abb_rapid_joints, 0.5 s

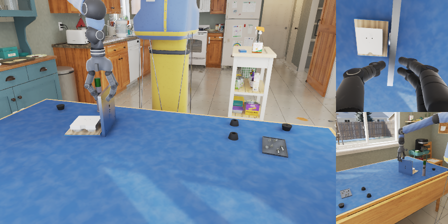R joints 89 16 -109 73 -72 4 43, 882 -41 187, -1 0 -100, -26 97 0, 31, tips 0 -28 177, 15 26 179, -15 25 178. Torso joints 862. Base. Camera 1787 512 522, -89 -25 -38, -26 96 0
MoveAbsJ [88.6,15.9,-108.5,73.2,-71.7,4.2,43.3], vmax, fine, tool0;
g_MoveTo 31.4;
Set_thumb [0.0,-28.2,176.7];
Set_index [15.2,25.9,178.6];
Set_middle [-15.2,25.5,178.5];
Set_torso [861.6];
Set_base [0.0,0.0,0.0];

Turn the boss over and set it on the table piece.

MoveAbsJ [88.1,20.8,-107.3,84.4,-72.1,-0.1,49.0], vmax, fine, tool0;
g_MoveTo 30.8;
Set_thumb [0.0,-27.1,176.2];
Set_index [15.2,26.0,178.6];
Set_middle [-15.2,25.4,178.4];
Set_base [0.0,0.2,0.0];
